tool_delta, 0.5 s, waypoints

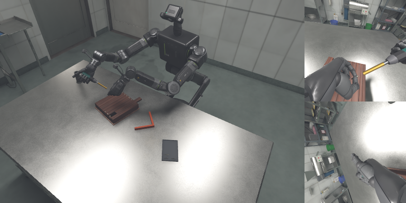R -479 816 1090, -28 -3 -96, -49 86 12, 0, tips 65 95 80, 22 43 71, 5 42 71, -11 40 70, -29 46 72. L -290 926 1099, -54 73 43, 38 -25 89, 0, tips 17 -40 106, 19 -53 108, 6 -44 65, -10 -42 57, -22 -41 52. Base. Camera 1059, 0 68 73, 100 -1 0

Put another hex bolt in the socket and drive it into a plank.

R497499500500499500500t499501500i500501497m500501496r500501497l500500499 L503500501500500500500t501498500i501504497m500500500r500500500l500500500 B500500500
